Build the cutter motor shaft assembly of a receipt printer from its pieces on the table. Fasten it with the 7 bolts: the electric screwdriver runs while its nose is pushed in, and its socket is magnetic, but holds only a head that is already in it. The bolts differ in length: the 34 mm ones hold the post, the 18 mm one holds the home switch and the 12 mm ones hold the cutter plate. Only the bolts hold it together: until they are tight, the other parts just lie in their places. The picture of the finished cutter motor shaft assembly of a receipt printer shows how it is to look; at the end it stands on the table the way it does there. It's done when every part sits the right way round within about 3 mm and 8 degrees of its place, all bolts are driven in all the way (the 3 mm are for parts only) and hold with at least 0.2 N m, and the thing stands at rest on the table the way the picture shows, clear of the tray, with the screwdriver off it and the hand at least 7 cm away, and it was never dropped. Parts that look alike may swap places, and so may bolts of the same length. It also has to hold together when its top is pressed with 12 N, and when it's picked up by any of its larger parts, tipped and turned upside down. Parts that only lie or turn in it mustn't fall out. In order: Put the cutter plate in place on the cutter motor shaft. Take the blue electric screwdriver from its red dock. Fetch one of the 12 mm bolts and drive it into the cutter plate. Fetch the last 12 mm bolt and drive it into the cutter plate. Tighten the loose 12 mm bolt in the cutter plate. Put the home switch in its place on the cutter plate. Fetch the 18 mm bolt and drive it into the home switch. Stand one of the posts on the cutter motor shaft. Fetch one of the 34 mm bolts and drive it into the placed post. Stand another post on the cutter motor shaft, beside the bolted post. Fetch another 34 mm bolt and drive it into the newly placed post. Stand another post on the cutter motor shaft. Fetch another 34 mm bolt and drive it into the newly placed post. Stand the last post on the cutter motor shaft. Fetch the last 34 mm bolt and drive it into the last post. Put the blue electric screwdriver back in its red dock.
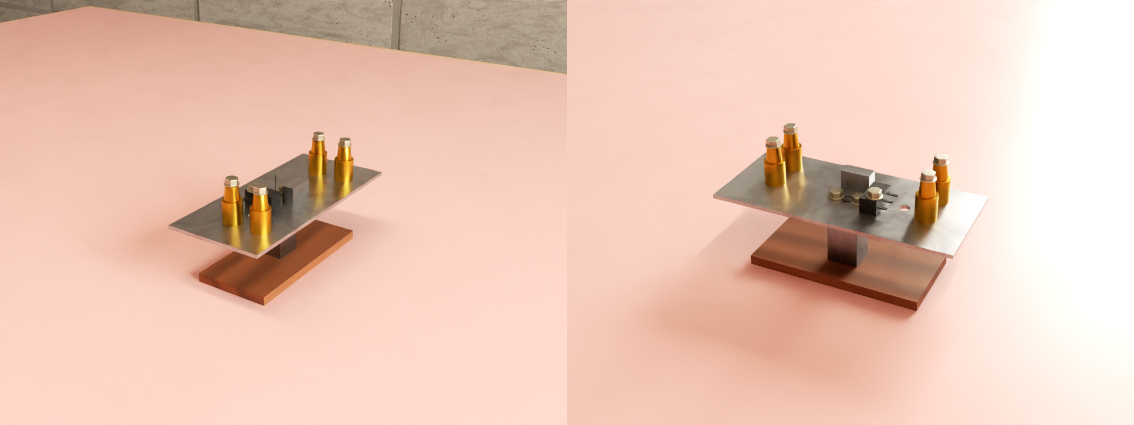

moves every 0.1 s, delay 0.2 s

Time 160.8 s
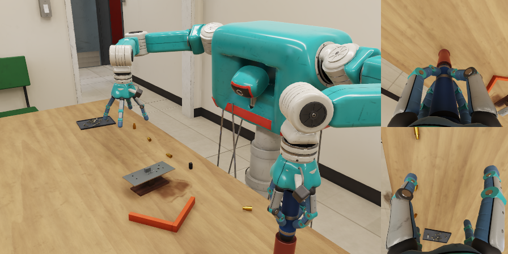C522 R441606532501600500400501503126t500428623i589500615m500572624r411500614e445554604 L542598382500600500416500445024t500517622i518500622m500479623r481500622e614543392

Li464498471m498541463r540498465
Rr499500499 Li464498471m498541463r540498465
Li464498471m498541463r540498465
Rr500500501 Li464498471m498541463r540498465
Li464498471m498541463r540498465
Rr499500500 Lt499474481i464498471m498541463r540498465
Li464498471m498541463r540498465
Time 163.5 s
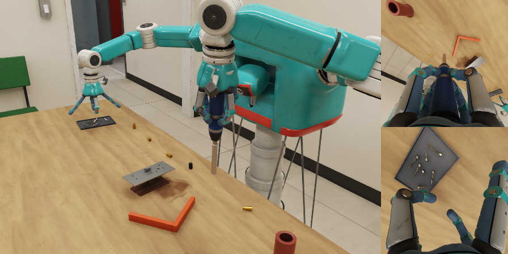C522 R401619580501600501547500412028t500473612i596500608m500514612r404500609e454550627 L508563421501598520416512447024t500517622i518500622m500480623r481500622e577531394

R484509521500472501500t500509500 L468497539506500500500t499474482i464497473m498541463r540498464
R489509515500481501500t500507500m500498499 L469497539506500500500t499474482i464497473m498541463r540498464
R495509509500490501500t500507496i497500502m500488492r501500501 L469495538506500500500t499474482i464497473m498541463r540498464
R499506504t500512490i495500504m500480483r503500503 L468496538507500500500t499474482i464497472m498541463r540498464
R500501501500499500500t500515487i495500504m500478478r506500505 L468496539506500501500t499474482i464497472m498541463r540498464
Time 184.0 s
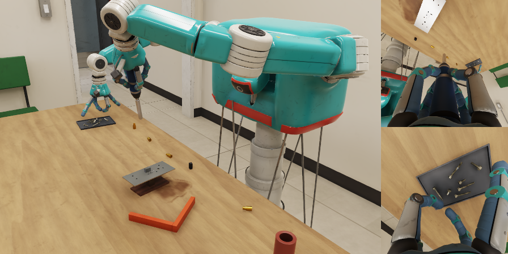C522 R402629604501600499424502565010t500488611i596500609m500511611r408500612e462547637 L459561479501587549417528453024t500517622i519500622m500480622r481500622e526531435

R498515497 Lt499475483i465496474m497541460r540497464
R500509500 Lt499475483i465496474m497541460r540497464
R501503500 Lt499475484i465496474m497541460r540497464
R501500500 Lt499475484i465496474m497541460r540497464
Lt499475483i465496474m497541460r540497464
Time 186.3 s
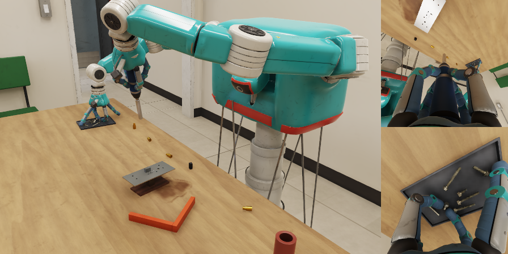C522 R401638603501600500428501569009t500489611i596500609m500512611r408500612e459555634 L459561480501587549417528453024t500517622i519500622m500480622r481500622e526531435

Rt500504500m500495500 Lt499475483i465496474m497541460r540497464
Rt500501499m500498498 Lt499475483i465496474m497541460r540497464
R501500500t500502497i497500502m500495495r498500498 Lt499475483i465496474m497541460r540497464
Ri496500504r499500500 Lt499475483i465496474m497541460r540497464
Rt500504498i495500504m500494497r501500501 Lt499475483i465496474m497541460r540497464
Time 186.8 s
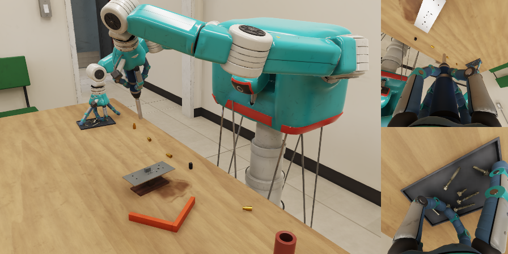C522 R401638603501600500428501569000t500495612i596500609m500507612r408500612e459554634 L459561480501587549417528453024t500517622i519500622m500480622r481500622e526531435

Ri496500504 Lt499475483i465496474m497541460r540497464
Ri495500504r502500501 Lt499475483i465496474m497541460r540497464
R500498500i495500504 Lt499475483i465496474m497541460r540497464
R500496500i497500502m500494496r501500501 Lt499475483i465496474m497541460r540497464
R500493501i497500502r504500502 Lt499475483i465496474m497541460r540497464
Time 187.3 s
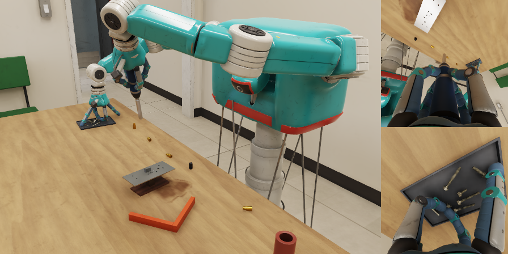C522 R401638603500600500428501569000t500495611i593500612m500507611r409500613e459554634 L459561480501587549417528453024t500517622i519500622m500480622r481500622e526531435

R501491501t500504497i496500503m500493495r505500503 Lt499475483i465496474m497541460r540497464
R501489500t500504496i495500504m500492494r504500503 Lt499475483i465496474m497541460r540497464
R501490500t500505496i494500504m500491494r506500503 Lt499475483i465496474m497541460r540497464
Rt500506496i496500503m500490493r506500503 Lt499475483i465496474m497541460r540497464
Ri498500501r505500503 Lt499475483i465496474m497541460r540497464
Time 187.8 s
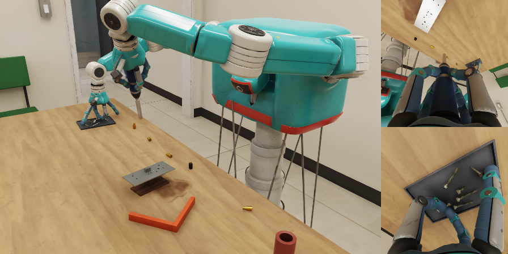C522 R401635603501600500428501569000t500495611i588500615m500507611r414500616e460553634 L459561480502587549417528453024t500517622i519500622m500480622r481500622e526531435

Ri498500501r506500503 Lt499475483i465496474m497541460r540497464
Ri500500499 Lt499475483i465496474m497541460r540497464
Ri502500499 Lt499475483i465496474m497541460r540497464
Rr503500501 Lt499475483i465496474m497541460r540497464
Lt499475483i465496474m497541460r540497464
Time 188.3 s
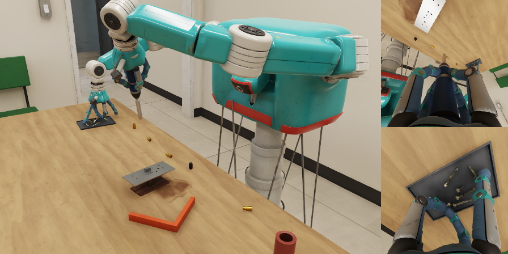C522 R401634603501600500428501569000t500495611i581500620m500507612r422500621e460552634 L459561480501587549417528453024t500517622i519500622m500480622r481500622e526531435

Lt499475483i465496474m497541460r540497464
Lt499475483i465496474m497541460r540497464
Lt499475483i465496474m497541460r540497464
Lt499475483i465496474m497541460r540497464
Lt499475483i465496474m497541460r540497464
Lt499475483i465496474m497541460r540497464
Lt499475483i465496474m497541460r540497464
Lt499475483i465496474m497541460r540497464
Lt499475483i465496474m497541460r540497464
Lt499475483i465496474m497541460r540497464
Lt499475483i465496474m497541460r540497464
Lt499475483i465496474m497541460r540497464
Lt499475483i465496474m497541460r540497464
Lt499475483i465496474m497541460r540497464
Lt499475483i465496474m497541460r540497464
Lt499475483i465496474m497541460r540497464
Lt499475483i465496474m497541460r540497464
Lt499475483i465496474m497541460r540497464
R500495501 Lt499475484i465496474m497541460r540497464
R501486501 Lt499475484i465496474m497541460r540497464
R502475499m500490492e502484504 Lt499475483i465496474m497541460r540497464
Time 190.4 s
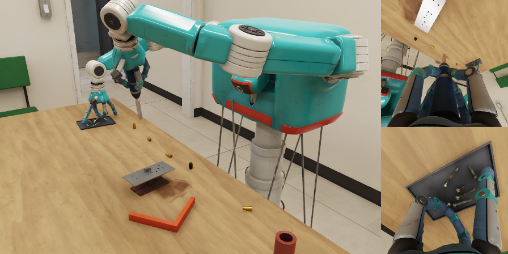C522 R401634603501600500428501569000t500495611i585500618m500507612r425500622e460552634 L459561480502587549417528453024t500517622i519500622m500480622r481500622e526531435

R504463497498499500500 Lt499475483i465496474m497541460r540497464
R507457492496498500500 Lt499475483i465496474m497541460r540497464
R513461483494497500500 Lt499475483i465496474m497541460r540497464
R518470475491496501500 Lt499475483i465496474m497541460r540497464
R519481472489495501500 Lt499475483i465496474m497541460r540497464
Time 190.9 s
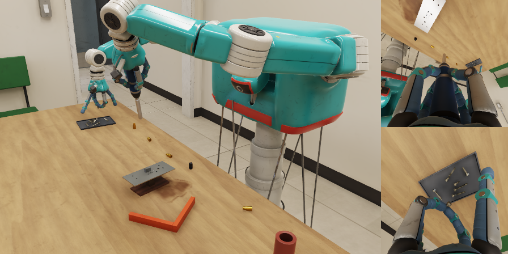C522 R402620601501600497427503568000t500495611i585500618m500507612r425500622e462544637 L459561480502587549417528453024t500517622i519500622m500480622r481500622e526531436

R520490470489495501500 Lt499475483i465496474m497541460r540497464
R520495470489495501500 Lt499475483i465496474m497541460r540497464
R520497469489495501500 Lt499475484i465496474m497541460r540497464
R521499469489495501500 Lt499475484i465496474m497541460r540497464
R522499469489495502500 Lt499475483i465496474m497541460r540497464
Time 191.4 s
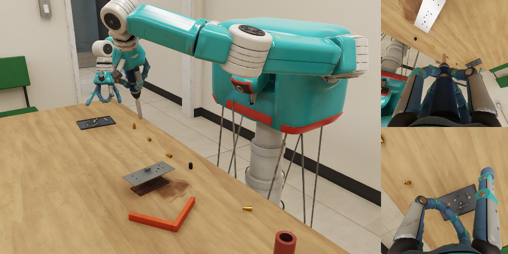C522 R412611585499598478421513560000t500495611i585500618m500507612r425500622e466538641 L459561480502587549417528453024t500517622i519500622m500480622r481500622e526531435

R522499470489495502500 Lt499475483i465496474m497541460r540497464
R521498470489495502500 Lt499475483i465496474m497541460r540497464
R521499469489495502500e500501500 Lt499475483i465496474m497541460r540497464
R522499469489495503500 Lt499475483i465496474m497541460r540497464
R522499470489496503500 Lt499475483i465496474m497541460r540497464
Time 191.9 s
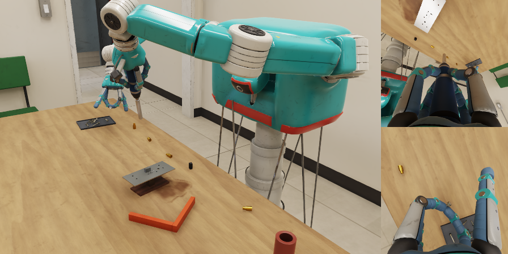C522 R423611567499591459415521549000t500495611i585500618m500507612r425500622e467538642 L459561480502587549417528453024t500517622i519500622m500480622r481500622e526531435

R522498470489496503500 Lt499475483i465496474m497541460r540497464
R522498469489495503500 Lt499475483i465496474m497541460r540497464
R522499469489495503500 Lt499475484i465496474m497541460r540497465
R521499468489496504500 Lt499475484i465496474m497541460r540497465
R520498468489496504500 Lt499475483i465496474m497541460r540497464
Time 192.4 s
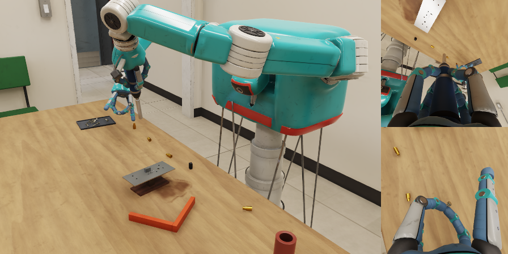C522 R434611550499581441410525537000t500495611i585500618m500507612r425500622e466542642 L459561480501587549417528453024t500517622i519500622m500480622r481500622e526532436

R520498469489496504500 Lt499475483i465496474m497541460r540497464
R521499470489497504500 Lt499475483i465496474m497541460r540497464
R521498470489497504500 Lt499475483i465496474m497541460r540497464
R521498470489497504500 Lt499475484i465496474m497541460r540497465
R522498469489497505500t500505496 Lt499475484i465496474m497541460r540497465
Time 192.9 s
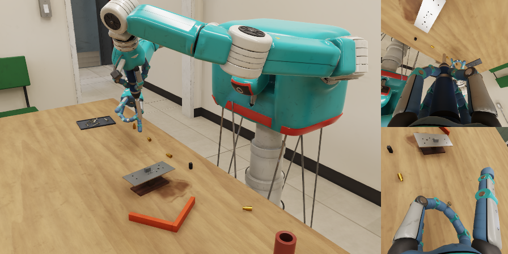C522 R445611532498567426406525525000t500495611i585500618m500507612r425500622e462552638 L459561480501587549417528453024t500517622i519500622m500480622r481500622e526532436

R520500469490497505500 Lt499475483i465496474m497541460r540497464
R516503471492498504500 Lt499475483i465496474m497541460r540497464
R512506475494499503500 Lt499475483i465496474m497541460r540497464
R506506482 Lt499475483i465496474m497541459r540497464
R502505488 Lt499475483i465496474m497541459r540497464
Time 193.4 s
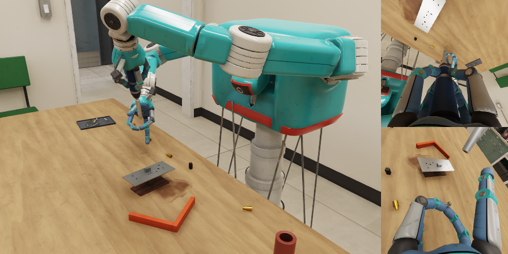C522 R456612514498552415403521515000t500495611i585500618m500507612r425500622e462571631 L459561480501587549417528453024t500517622i519500622m500480622r481500622e526532436

R501502494 Lt499475483i465496474m497541460r540497464
Lt499475483i465496474m497541460r540497464
Lt499475483i465496474m497541460r540497464
Lt499475483i465496474m497541460r540497464
Lt499475483i465496474m497541460r540497464
Lt499475483i465496474m497541460r540497464
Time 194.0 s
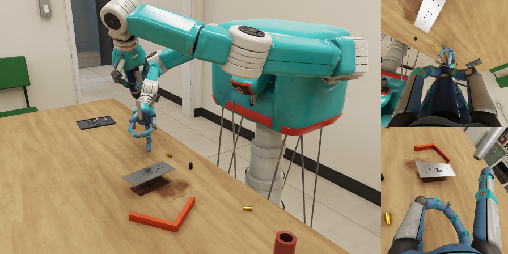C522 R457615508497550413403520515000t500495611i585500618m500507612r425500622e462579626 L459561480501587549417528453024t500517622i519500622m500480622r481500622e526532436

Lt499475483i465496474m497541460r540497464
Lt499475483i465496474m497541460r540497464
Lt499475483i465496474m497541460r540497464
Lt499475483i465496474m497541460r540497464
Lt499475483i465496474m497541460r540497464
Lt499475483i465496474m497541460r540497464
Lt499475483i465496474m497541460r540497464
Lt499475483i465496474m497541460r540497464
Lt499475483i465496474m497541460r540497464
Lt499475483i465496474m497541460r540497464
Lt499475483i465496474m497541460r540497464
Lt499475483i465496474m497541460r540497464
Lt499475483i465496474m497541460r540497464
Lt499475483i465496474m497541460r540497464
Lt499475483i465496474m497541460r540497464
Lt499475483i465496474m497541460r540497464
Lt499475483i465496474m497541460r540497464
Lt499475483i465496474m497541460r540497464
Lt499475483i465496474m497541460r540497464
L501499501501502501500t499475483i465496474m497541460r540497464
L501503503501505502500t499475483i465496474m497541460r540497464
L501510506500509505500t499475483i465496474m497541460r540497464
L502516508500514508500t499475483i465496474m497541460r540497464
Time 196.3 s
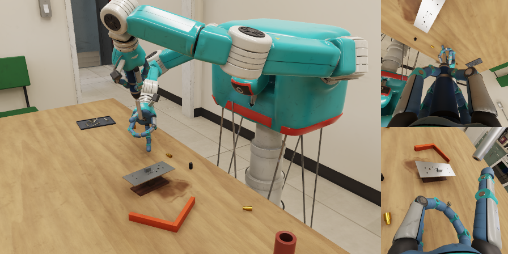C522 R457615508497550413403520515000t500495611i585500618m500507612r425500622e462579626 L459561480502586550415528455024t500517622i519500622m500480622r481500622e526532436

L502520509501516509500t499475483i465496474m497541460r540497464
L501519509501516509500t499475483i465496474m497541460r540497464
L501515508501513507500t499475483i465496474m497541460r540497464
L501510507500507504500t499475483i465496474m497541460r540497464
L501505504500503502500t499475483i465496474m497541460r540497464
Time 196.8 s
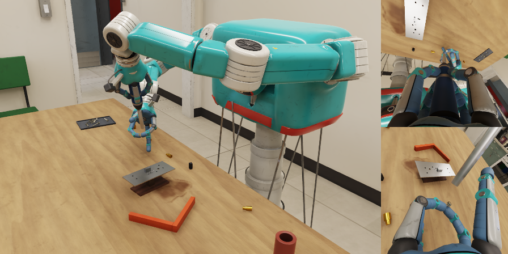C522 R457615508497550413403520515000t500495611i585500618m500507612r425500622e462579626 L459572484503586551403515479024t500517622i519500622m500480622r481500622e525539435

L501501502t499475483i465496474m497541460r540497464
Lt499475483i465496474m497541460r540497464
Lt499475483i465496474m497541460r540497464
Lt499475483i465496474m497541460r540497464
Lt499475483i465496474m497541460r540497464
Lt499475483i465496474m497541460r540497464
Lt499475483i465496474m497541460r540497464
Lt499475483i465496474m497541460r540497464
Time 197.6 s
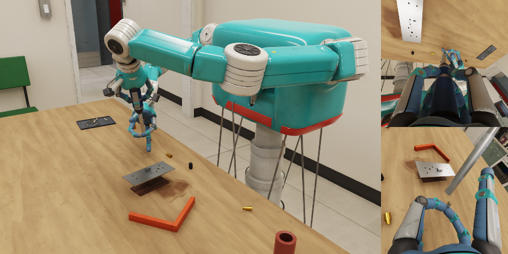C522 R457615508497550413403520515000t500495611i585500618m500507612r425500622e462579626 L459575485503586551402513483024t500517622i519500622m500480622r481500622e525541436

Lt499475483i465496474m497541460r540497464
Lt499475483i465496474m497541460r540497464
Lt499475483i465496474m497541460r540497464
Lt499475483i465496474m497541460r540497464
Lt499475483i465496474m497541460r540497464
Lt499475483i465496474m497541460r540497464
Lt499475483i465496474m497541460r540497464
Lt499475483i465496474m497541460r540497464
Lt499475483i465496474m497541460r540497464
Lt499475483i465496474m497541460r540497464
Lt499475483i465496474m497541460r540497464
Lt499475483i465496474m497541460r540497464
Lt499475483i465496474m497541460r540497464
Lt499475483i465496474m497541460r540497464
Lt499475483i465496474m497541460r540497464
Lt499475483i465496474m497541460r540497464
Lt499475483i465496474m497541460r540497464
Lt499475483i465496474m497541460r540497464
Lt499475483i465496474m497541460r540497464
Lt499475483i465496474m497541460r540497464
Lt499475483i465496474m497541460r540497464
Lt499475483i465496474m497541460r540497464
Lt499475483i465496474m497541460r540497464
Lt499475483i465496474m497541460r540497464
Lt499475483i465496474m497541460r540497464
L500497501t499475483i465496474m497541460r540497465
L498499502t499475483i465496474m497541460r540497465
L495501502t499475483i465496474m497541460r540497464
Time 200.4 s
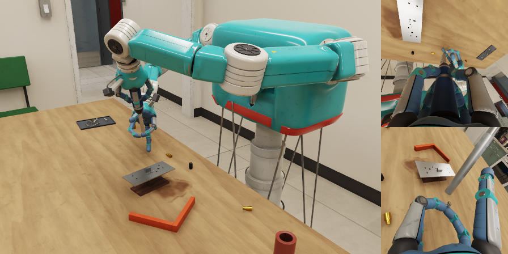C522 R457615508497550413403520515000t500495611i585500618m500507612r425500622e462579626 L459575485503586551402513483024t500517622i519500622m500480622r481500622e525541436

L495502502t499475483i465496474m497541460r540497464
Rm500490491 L496501502t499475483i465496474m497541460r540497464
L498500502t499475483i465496474m497541460r540497465
L500500503t499475483i465496474m497541460r540497465
R501497501 Lt499475483i465496474m497541460r540497465
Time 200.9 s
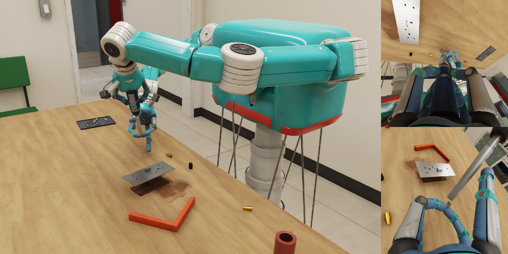C522 R457615508497550413403520515000t500495611i585500618m500507612r425500622e462579626 L456577486503586551402513483024t500517622i519500622m500480622r481500622e524541439

L501499502t499475483i465496474m497541460r540497464
L501499502t499475483i465496474m497541460r540497464
L501499502t499475483i465496474m497541460r540497465
L500498501t499475483i465496474m497541460r540497465
L500498500t499475483i465496474m497541460r540497465
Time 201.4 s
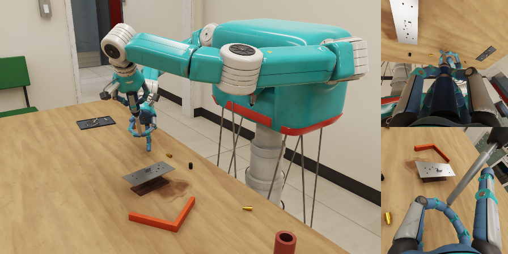C522 R457615508497550413403520515000t500495611i585500618m500507611r425500622e462579627 L456578487503586551402513483024t500517622i519500622m500480622r481500622e524542439

L500498500t499475483i465496474m497541460r540497464
L500498501t499475483i465496474m497541460r540497464
Lt499475483i465496474m497541460r540497465
L500498501t499475483i465496474m497541460r540497465
Lt499475483i465496474m497541460r540497465
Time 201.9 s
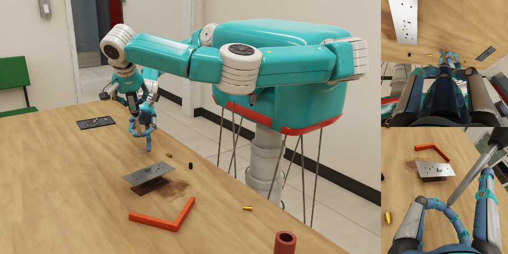C522 R457615508497550413403520515000t500495611i585500618m500507611r425500622e462579627 L456578488503586551402513484024t500517622i519500622m500480622r481500622e523542440

L500498501500499500500t499475483i465496474m497541460r540497465
L500498501500496498500t499475483i465496474m497541460r540497464
L500498501499493496500t499475483i465496474m497541460r540497464
L501498501499492496500t499475483i465496474m497541460r540497465
L501498501500492496500t499475483i465496474m497541460r540497465
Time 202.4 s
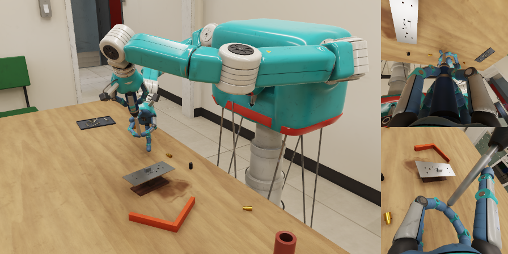C522 R457615508497550413403520515000t500495611i585500618m500507611r425500622e462579627 L455578488503586551403515480024t500517622i519500622m500480622r481500622e523542441

L501498500500492496500t499475483i465496474m497541460r540497465
L501498501500492496500t499475483i465496474m497541460r540497465
L501498501500492496500t499475483i465496474m497541460r540497464
L501498501499492496500t499475483i465496474m497541460r540497465
L501498501499492496500t499475483i465496474m497541460r540497465
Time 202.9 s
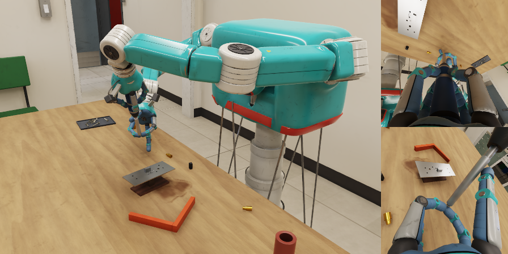C522 R457615509497550413403520515000t500495611i585500618m500507611r425500622e462579627 L455578488502586551409523465024t500517622i519500622m500480622r481500622e523542441

L501498501500493496500t499475483i465496474m497541460r540497465
Lt499475483i465496474m497541460r540497465
L502498500t499475483i465496474m497541460r540497465
Lt499475483i465496474m497541460r540497465
L502498501t499475483i465496474m497541459r540497465
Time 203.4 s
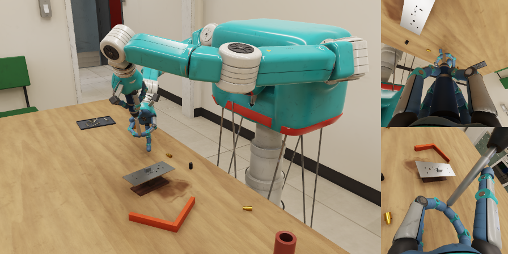C522 R457615508497550413403520515000t500495611i585500618m500507611r425500622e462579627 L455578488503586551415529456024t500517622i519500622m500480622r481500622e523541441

L502498501t499475483i465496474m497541459r540497464
L502498501t499475483i465496474m497541459r540497465
Lt499475483i465496474m497541460r540497465
Lt499475483i465496474m497541460r540497465
Lt499475483i465496474m497541460r540497465
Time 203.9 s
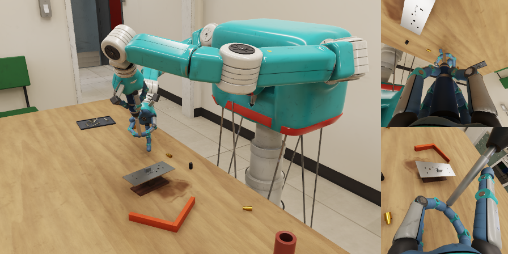C522 R457615508497550413403520515000t500495611i585500618m500507611r425500622e462579627 L456578488502586551415528456024t500518622i519500622m500481622r481500622e523542440

Lt499475483i465496474m497541459r540497465
Lt499475483i465496474m497541459r540497465
Rt500504497m500491493 Lt499475483i465496474m497541460r540497465
Rt500503498m500492494r499500500 Lt499474483i465496474m497541460r540497465
Rt500502498i501500499m500493494r498500499 Lt499474483i465496474m497541460r540497465
Ri502500499m500494495r496500498 Lt499474483i465496474m497541459r540497465
Ri503500498r495500498 Lt499474483i465496474m497541460r540497465
Rt500502499i505500497m500495496r494500497 Lt499474483i465496474m497541460r540497465
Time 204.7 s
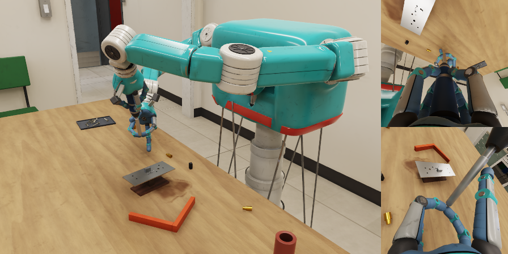C522 R457615508497550413403520515000t500495612i584500618m500507611r424500621e462579627 L456578488502586551415528456024t500518622i519500622m500481622r481500622e524542439

Rr494500497 Lt499474483i465496474m497541460r540497465
Ri504500497r495500497 Lt499474483i465496474m497541460r540497465
L501496500t499474483i465496474m497541460r540497465
Ri504500497r497500498 L501495499t499474483i465496474m497541460r540497465
Rr497500498 L501493497t499474483i465496474m497541459r540497465
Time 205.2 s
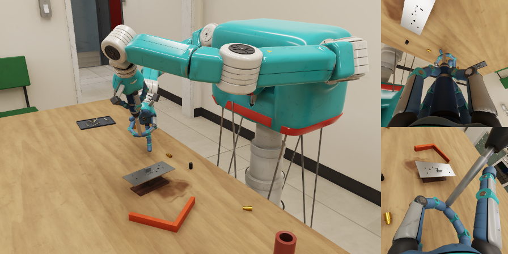C522 R457614508497550413403520515000t500494612i587500616m500507611r416500617e462579627 L456579488503586551415528456024t500518622i519500622m500481622r481500622e523542440

Rm500496497 L501491496t499474483i465497474m497541459r540497465
Rt500502498i502500498m500499500 L501490496t499474483i465497474m497541460r540497465
R501499500 L501490496t499474483i465497474m497541460r540497465
L501492497t499474483i465497474m497541460r540497465
Rm500498499r499500500 Lt499474483i465497474m497541460r540497465
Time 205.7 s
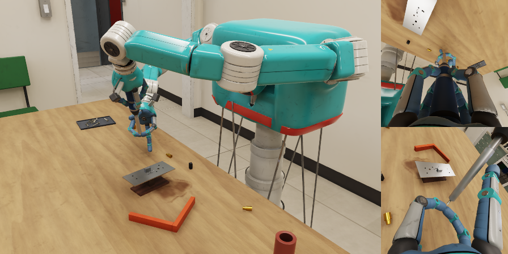C522 R457614508497550413403520515000t500495611i590500614m500505610r413500616e462579627 L456576486502586551415528456024t500518622i519500622m500481622r481500622e524540439

Lt499474483i465497474m497541460r540497465
Ri504500497 Lt499474483i465497474m497541460r540497465
Lt499474483i465497474m497541460r540497465
Rr499500499 Lt499474483i465497474m497541460r540497465
Lt499474483i465497474m497541460r540497465
Lt499474483i465497474m497541460r540497465
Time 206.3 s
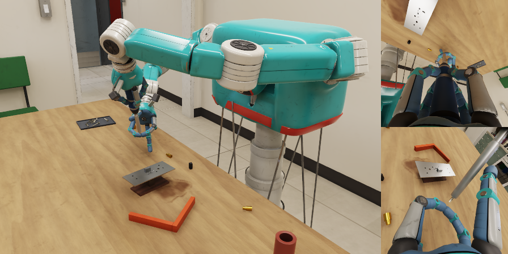C522 R457615508497550413403520515000t500495611i589500615m500505610r412500615e462579626 L456575486502586551415528456024t500518622i519500622m500481622r481500622e524540439

Rr501500500 Lt499474483i465497474m497541460r540497465
Rr501500500 Lt499474483i465497474m497541460r540497465
Lt499474482i465497474m497541460r540497465
Lt499474482i465497474m497541460r540497465
Lt499474482i465497474m497541460r540497465
Lt499474483i465497474m497541460r540497465
Lt499474483i465497474m497541460r540497465
Lt499474482i465497474m497541460r540497465
Lt499474482i465497474m497541460r540497465
Lt499474482i465497474m497541460r540497465
Lt499474482i465497474m497541460r540497465
Lt499474482i465497474m497541460r540497465
Lt499474482i465497474m497541460r540497465
Lt499474482i465497474m497541460r540497465
Lt499474482i465497474m497541460r540497465
Lt499474482i465497474m497541460r540497465
Lt499474482i465497474m497541460r540497465
Lt499474482i465497474m497541460r540497465
Lt499474482i465497474m497541460r540497465
Lt499474482i465497474m497541460r540498465
Lt499474482i465497474m497541460r540498465
Lt499474482i465497474m497541460r540498465
Lt499474482i465497474m497541460r540498465
Lt499474482i465497474m497541460r540498465
Lt499474482i465497474m497541460r540498465
Lt499474482i465497474m497541460r540498465
Lt499474482i465497474m497541460r540498465
Lt499474482i465497474m497541460r540498465
Lt499474482i465497474m497541460r540498465
Lt499474482i465497474m497541460r540498465
Lt499474482i465497474m497541460r540498465
Lt499474482i465497474m497541460r540498465
R500498501500499500500 Lt499474482i465497474m497541460r540498465
R497498505501497503500t500501499i502500498m500499499r498500499 L502497499499500500500t499474482i465497474m497541460r540498465
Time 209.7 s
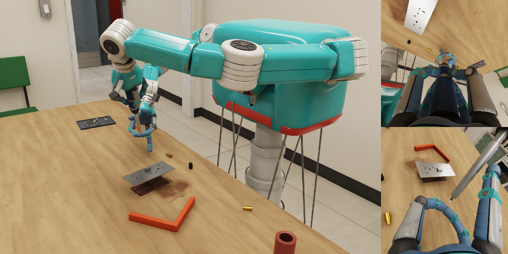C522 R457615508497550413403520515000t500495611i590500614m500505610r412500615e462579626 L456575486502586551415528456024t500518622i519500622m500481622r481500622e524540439

R492498510504495508500t500498499i503500497m500502500r495500497 L503498498497499500500t499474482i465497474m497541460r540498465
R487499517507490515500t500495500m500505501r492500495 L505498495494499500500t499474482i465497474m497541460r540498465
R481500524510486521500t500495500m500505501 L507498492491500500500t499474482i465497474m497541460r540498465
R476501530512482524500r496500497 L508499490490500500500t499474482i465497474m497541460r540498465
R474501533513479525500e492446503 L509500490489500501500t499474482i465497474m497541460r540498465
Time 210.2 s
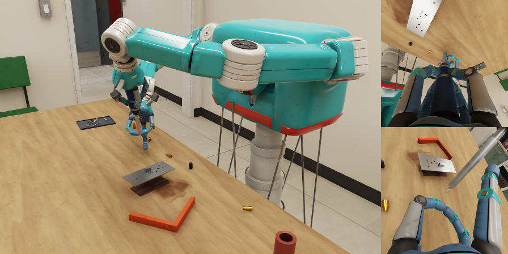C522 R454615513498555416400507507000t500493611i590500614m500506610r407500612e459570628 L457575484502588547415526454024t500518622i519500622m500481622r481500622e524539438

R473500534513478525500 L509500489489499501500t499474482i465497474m497541460r540498465
R475500532512477524500m500501500e500468503 L509500490489499500500t499474482i465497474m497541460r540498465
R475502532513475523500 L509501490489500500500t499474482i465497474m497541460r540498465
R474501533514474522500 L509501490488500500500t499474482i465497474m497541461r540498465
R474500533513472521500 L509500490489499500500t499474482i465497474m497541461r540498465
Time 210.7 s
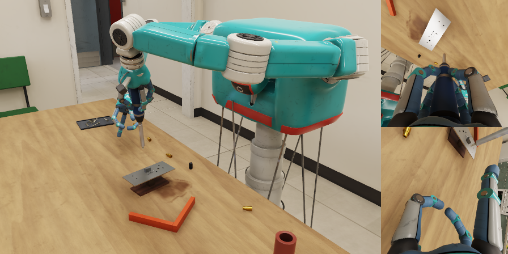C522 R439617530499572430412466467007t500490611i590500614m500510611r404500609e456546630 L461577478501596528416516449024t500518622i519500622m500481622r481500622e526535434

R473500534513471520500 L509500490489499500500t499474482i465497474m497541460r540498465
R473500533513471518500 L507500492490500501500t499474482i465497474m497541460r540498465
R474500533513470517500 L506500493492500500500t499474482i465497474m497541460r540498465
R474500533513469516500 L505500495494500500500t499474482i465497474m497541461r540498465
R473501534513469515500 L504501497496500500500t499474482i465497474m497541461r540498465
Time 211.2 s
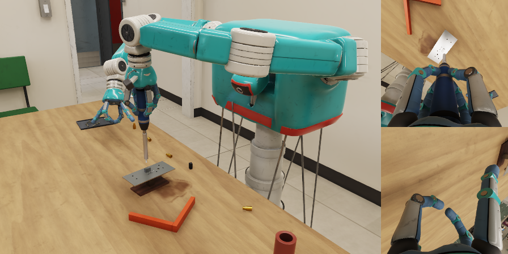C522 R424618548500587450458454421008t500490611i590500614m500511611r404500609e458542633 L465579472500600507416504446024t500518622i519500622m500481622r481500622e528531432

R473502533513468513500e496499494 L503500499498500500500t499474482i465497474m497541461r540498465
R473503533513467511500 Lt499474482i465497474m497541460r540498465
R473503533513467510500 Lt499474482i465497474m497541460r540498465
R474503535513467508500 Lt499474482i465498474m497541461r540498465
R474501534513466506500 Lt499474482i465498474m497541461r540498465
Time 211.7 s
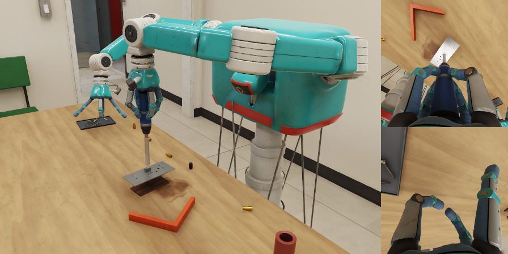C522 R410620567500596472522472406008t500490611i590500614m500511611r404500609e457542631 L467580470500600501416501446024t500518622i519500622m500481622r481500622e528530432

R474502532512466505500 Lt499474482i465498474m497541461r540498465
R476503529511469504500 Lt499474482i465498474m497541461r540498465
R480504525510475502500 Lt499474482i465498474m497541461r540498465
R487505518507482501500 Lt499474482i465498474m497541461r540498465
R493507510504490501500 Lt499474482i465498474m497541461r540498465
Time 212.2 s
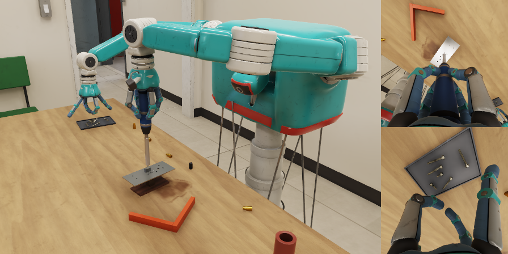C522 R396623585500600494575496434008t500490611i590500614m500511611r404500609e453546626 L467580470500600501416501446024t500518622i519500622m500481622r481500622e528530432

R498506505502495501500 Lt499473482i465498474m497541461r540498465
Lt499473482i465498474m497541461r540498465
Lt499473482i465498474m497541461r540498465
Lt499473482i465498474m497541461r540498465
Lt499473482i465498474m497541461r540498465
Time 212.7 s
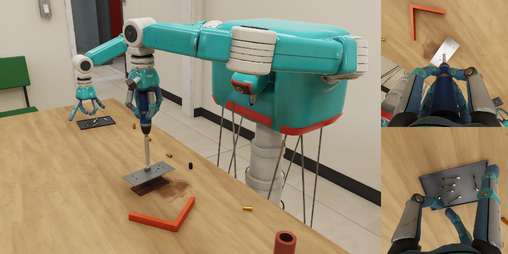C522 R391626591500600501586501450008t500490611i590500614m500511611r404500609e452548623 L467580470500600501416501446024t500518622i519500622m500480622r481500622e528530432

Lt499473482i465498474m497541461r540498465
Lt499473482i465498474m497541461r540498465
Lt499473482i465498474m497541461r540498465
Lt499473482i465498474m497541461r540498465
Lt499473482i465498474m497541461r540498465
Lt499473482i465498474m497541461r540498465
Lt499473482i465498474m497541461r540498465
Lt499473482i465498474m497541461r540498465
Lt499473481i465498474m497541461r540498465
